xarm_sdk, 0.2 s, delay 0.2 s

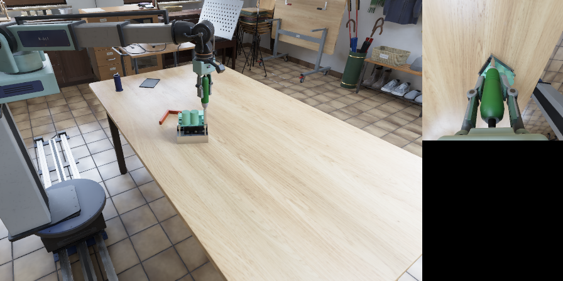R 639 -536 999, 1 1 -100, -98 -20 -1, 31. Base. Camera 142 -1405 1428, 43 71 -55, 86 -52 1
arm.set_servo_cartesian([639.1, -536.0, 998.9, -179.3, 0.2, -78.4])
arm.set_gripper_position(271)
base.move(0.0, 0.0, 0.0)

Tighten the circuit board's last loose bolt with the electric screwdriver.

arm.set_servo_cartesian([639.1, -536.0, 994.4, -179.5, 0.3, -78.5])
arm.set_gripper_position(3)
